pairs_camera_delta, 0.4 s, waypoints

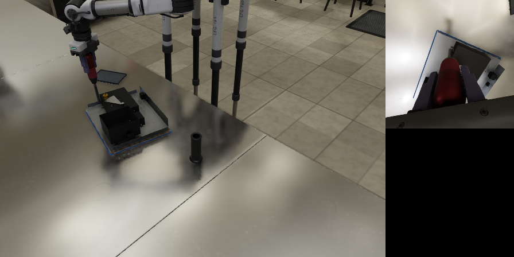R -400 -239 1280, 2 76 65, 39 -61 69, 36. Base. Camera 856, 0 -77 -64

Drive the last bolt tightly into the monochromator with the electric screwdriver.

position x=+4 y=+7 z=+8 rotation rx=+0.0 ry=-0.3 rz=+0.4 grip=-36
